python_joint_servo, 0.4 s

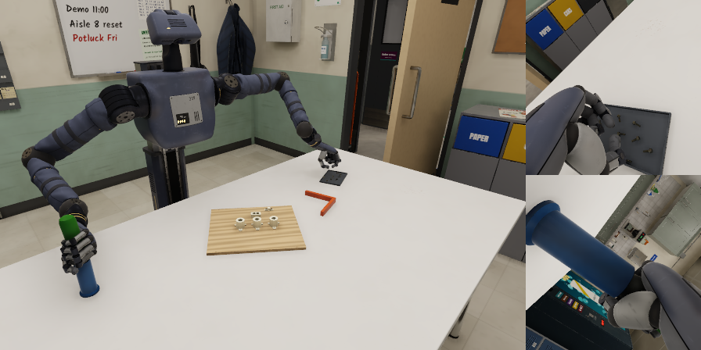R joints -44 47 21 114 -60 -21 22, 433 -554 124, 61 -79 -6, 78 62 -6, 0, tips 35 65 102, 19 35 73, 6 34 74, -9 30 70, -21 29 69. L joints 44 93 -80 114 25 -55 119, 414 541 50, 18 -3 -98, -49 -87 -7, 3, tips 18 -34 106, 18 -60 108, 7 -44 75, -10 -40 66, -21 -39 59. Torso joints 667. Camera 1186 -616 624, -66 63 -41, 69 73 0
right.servo_j([-0.770, 0.827, 0.374, 1.996, -1.053, -0.361, 0.389])
right.gripper.move(0.000)
right.move_thumb(0.035, 0.065, 0.102)
right.move_index(0.019, 0.035, 0.073)
right.move_middle(0.006, 0.034, 0.074)
right.move_ring(-0.009, 0.030, 0.070)
right.move_little(-0.021, 0.029, 0.069)
left.servo_j([0.766, 1.622, -1.397, 1.984, 0.431, -0.965, 2.072])
left.gripper.move(0.003)
left.move_thumb(0.018, -0.034, 0.106)
left.move_index(0.018, -0.060, 0.108)
left.move_middle(0.007, -0.044, 0.075)
left.move_ring(-0.010, -0.040, 0.066)
left.move_little(-0.021, -0.039, 0.059)
torso.move(0.667)

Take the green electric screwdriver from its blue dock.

right.servo_j([-0.826, 0.863, 0.413, 2.051, -0.975, -0.398, 0.365])
right.move_thumb(0.032, 0.075, 0.095)
right.move_index(0.021, 0.045, 0.052)
right.move_middle(0.005, 0.040, 0.050)
right.move_ring(-0.009, 0.042, 0.046)
right.move_little(-0.022, 0.041, 0.045)
left.servo_j([0.755, 1.638, -1.407, 1.981, 0.399, -0.909, 2.066])
left.move_index(0.018, -0.059, 0.107)
left.move_middle(0.007, -0.044, 0.074)
